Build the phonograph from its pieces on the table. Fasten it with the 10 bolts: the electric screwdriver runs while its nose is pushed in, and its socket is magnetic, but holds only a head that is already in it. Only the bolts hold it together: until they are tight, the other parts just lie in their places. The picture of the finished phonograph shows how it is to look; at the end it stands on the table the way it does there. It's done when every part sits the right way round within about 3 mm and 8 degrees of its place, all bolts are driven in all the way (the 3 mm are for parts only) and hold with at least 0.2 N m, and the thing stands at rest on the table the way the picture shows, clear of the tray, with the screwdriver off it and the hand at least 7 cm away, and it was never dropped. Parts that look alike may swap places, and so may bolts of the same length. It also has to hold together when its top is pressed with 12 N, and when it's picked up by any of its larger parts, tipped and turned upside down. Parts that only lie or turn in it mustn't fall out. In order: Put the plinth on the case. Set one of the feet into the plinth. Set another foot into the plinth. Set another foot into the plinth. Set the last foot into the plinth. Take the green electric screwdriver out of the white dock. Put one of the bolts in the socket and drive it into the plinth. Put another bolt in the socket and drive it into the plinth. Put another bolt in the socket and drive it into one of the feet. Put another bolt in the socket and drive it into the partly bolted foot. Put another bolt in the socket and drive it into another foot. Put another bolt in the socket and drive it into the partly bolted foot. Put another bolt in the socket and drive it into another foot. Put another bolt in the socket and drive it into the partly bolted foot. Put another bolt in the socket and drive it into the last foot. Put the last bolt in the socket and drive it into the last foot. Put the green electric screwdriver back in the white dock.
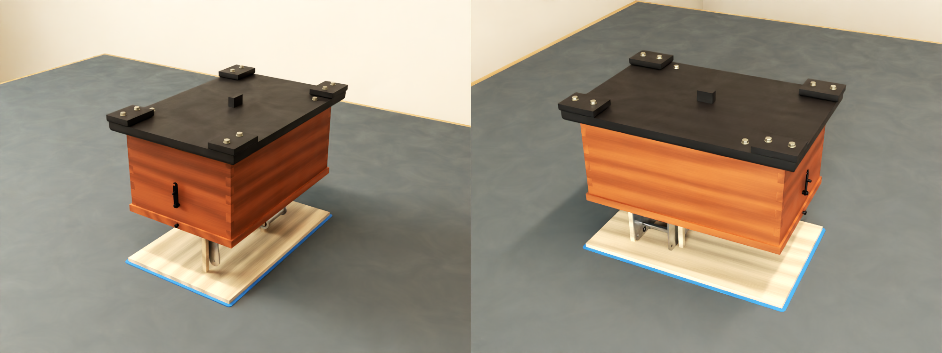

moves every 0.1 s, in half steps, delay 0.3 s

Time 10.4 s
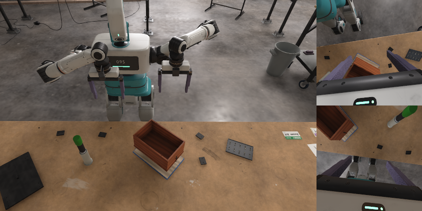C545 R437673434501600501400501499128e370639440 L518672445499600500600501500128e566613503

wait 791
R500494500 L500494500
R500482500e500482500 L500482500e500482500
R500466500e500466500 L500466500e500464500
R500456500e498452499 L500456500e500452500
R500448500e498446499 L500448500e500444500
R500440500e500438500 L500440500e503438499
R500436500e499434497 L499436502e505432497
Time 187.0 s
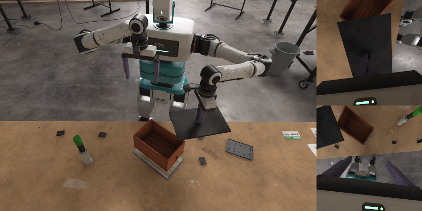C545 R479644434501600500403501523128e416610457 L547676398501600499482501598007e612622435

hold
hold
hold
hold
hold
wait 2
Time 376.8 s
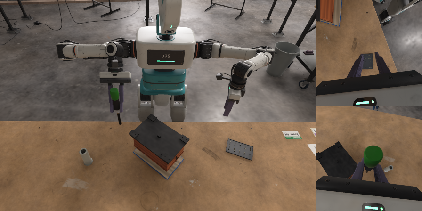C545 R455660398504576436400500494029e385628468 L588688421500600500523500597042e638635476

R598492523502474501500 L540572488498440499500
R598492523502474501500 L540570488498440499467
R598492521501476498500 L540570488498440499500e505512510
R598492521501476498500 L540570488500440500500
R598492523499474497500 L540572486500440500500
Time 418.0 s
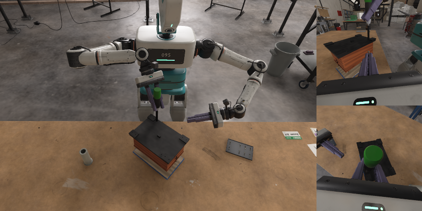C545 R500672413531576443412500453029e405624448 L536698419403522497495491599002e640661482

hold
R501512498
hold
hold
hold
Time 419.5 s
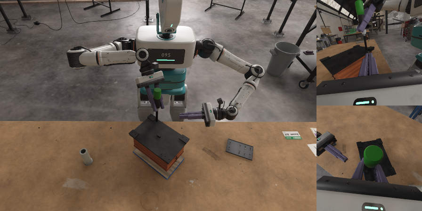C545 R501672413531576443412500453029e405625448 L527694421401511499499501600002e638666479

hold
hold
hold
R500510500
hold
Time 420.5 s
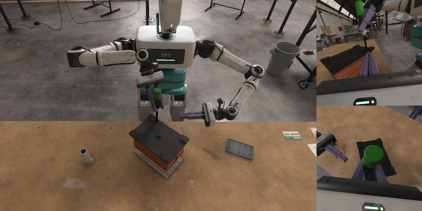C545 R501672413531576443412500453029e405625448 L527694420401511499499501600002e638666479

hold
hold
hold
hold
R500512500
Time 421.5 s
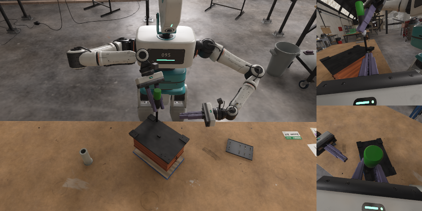C545 R501673413531576443412500453029e405625448 L527694421401511499499501600002e638666479

hold
hold
hold
hold
hold
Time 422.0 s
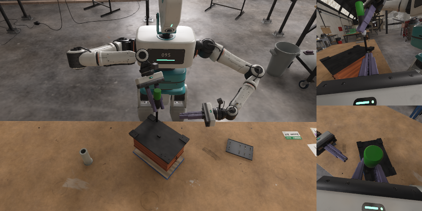C545 R501673413531576443412500453029e405625448 L527694421401511499499501600002e638666479

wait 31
R500510500
R500508500
R500502500
R500494500
R502486501
R506474502
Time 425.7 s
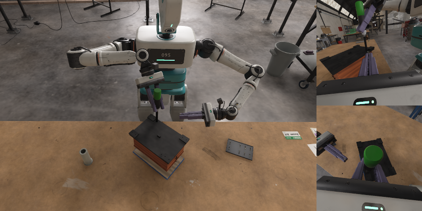C545 R501673413531576443412500453029e405625448 L527694420401511499499501600002e638666479

R516456503500496500500
R534456505500492500500
R554460507500488500500
R576464512501484498500
R590468514499480497500e562474476
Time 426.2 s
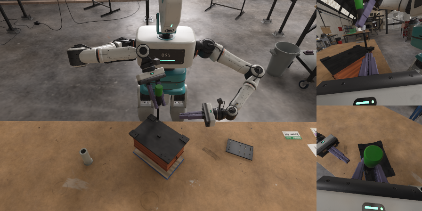C545 R503666413532576444413500451029e406622448 L527694420401511499499501600002e638666479

R592476513498478499500
R582482512500480500500
R564488510501484498500
R542494507499490497500
R518500504
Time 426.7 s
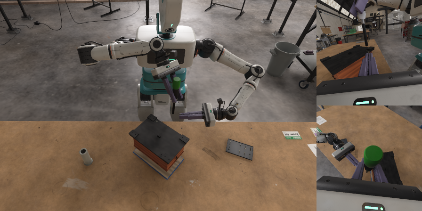C545 R525658416540576450422500437029e422616442 L527694420401510499499500600002e637666479

R506502502500498500500
hold
hold
hold
hold
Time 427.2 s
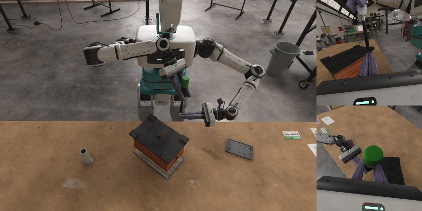C545 R532658418544576452426500432029e429615440 L527694420401511499499500600002e637666479

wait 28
R500500500
R500504500
R497508501
R497510501
R497512501 L500498500
R497512501
R498510499
R500510500
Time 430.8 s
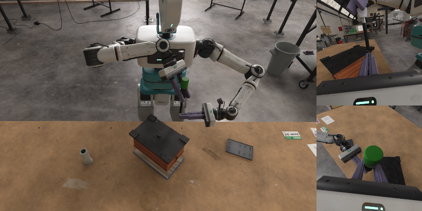C545 R532659418544576453426500432029e428616439 L527694420401511499499500600002e637666479

R500512500
R499516502
R499516502
R500516500
R500514500
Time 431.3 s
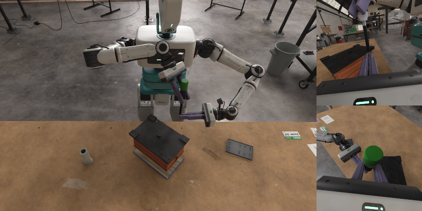C545 R532662417544576452426501432029e428617439 L527694420401511498498500600002e638665479

hold
R499512502
hold
hold
hold
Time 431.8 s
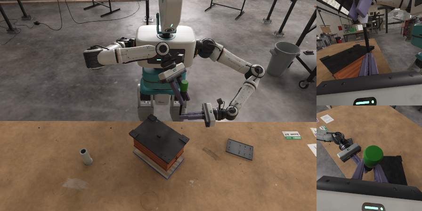C545 R532663417544576452426501432029e428618439 L527694420401512499499500600002e638665479

hold
hold
L500496500499500502514
R500502500 L500496500499500502513
R500498500
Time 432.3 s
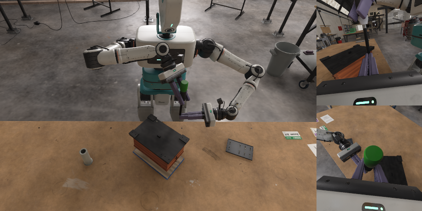C545 R532664417544576452426501432029e428618439 L527694420401511499499501600002e638665479

hold
hold
R500498500
hold
hold
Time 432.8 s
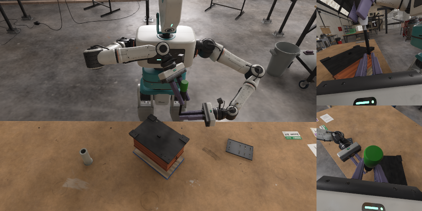C545 R532663417544576453426500432029e428618439 L527693420401511499499501600015e637665479

hold
hold
hold
hold
hold
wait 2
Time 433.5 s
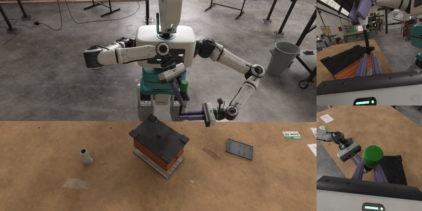C545 R532663417544576453426500432029e428618439 L527694420401511499499501600015e637666479

hold
hold
hold
hold
hold
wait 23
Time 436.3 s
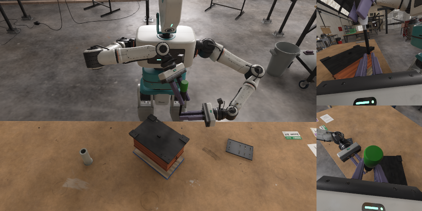C545 R532663417544576453426500432029e428618439 L527694420401511499499501600015e637666479

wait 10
L502500501
L506500500
R498494499 L515502500
R494488492500502500500 L525504500
R488484477500506500500 L539508498504498495500
R479482455500508500500 L554514494510496489500
R468482435500512500500 L570524491517494480500
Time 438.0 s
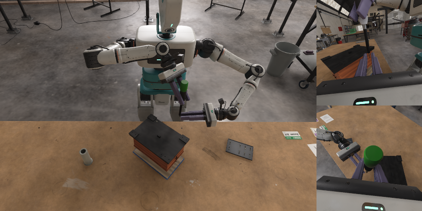C545 R532663417544576453426500432029e428618439 L530694420401511499499501600015e638665480

R461486418500516500500 L582538487525492468500
R458490409498518499500 L589544485530490459500
R455488404498520499500 L595546485533488456500
R452488402500520500500 L597548485534484454500
R451488404500518500500 L597548485534482454500
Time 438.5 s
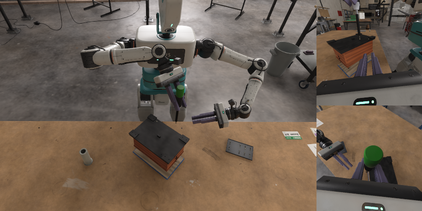C545 R524659401539576448419501441029e425619440 L547701418405530496492486599015e642659486

R450490408498518499500 L597546487531480455500
R450494413498518499500 L597544485529476455500
R457502425497516501500 L598544483527474454494e499482491
R468512441497512501500 L598544483523472455500
R481520462498508499500 L598544483521470454500
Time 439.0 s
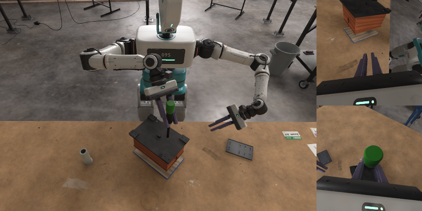C545 R512657375529576443410501456029e423621439 L574714414425567497466465587015e643653488

R491526482 L599544486519468456500
R497526497500502500500 L601542486515466454500
R499520502 L603538487511466453500
R501510503 L601536486508466454500
L593540486507468458500e492496479
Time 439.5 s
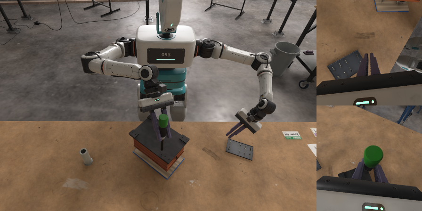C545 R505662363524576440407501463029e424624438 L602726410460591498430470565007e643650485

L578542487507472466500
L556538491504480476500
L535532497503488484500
R499498502 L515522499501496492500
L502514501
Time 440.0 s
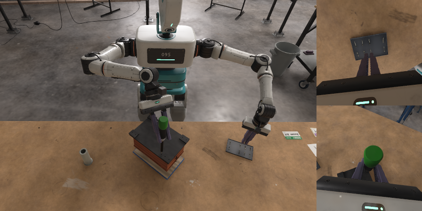C545 R506664363524576440407501463029e424625438 L627737407495600500408496539007e641649481

L497508501
hold
hold
hold
hold
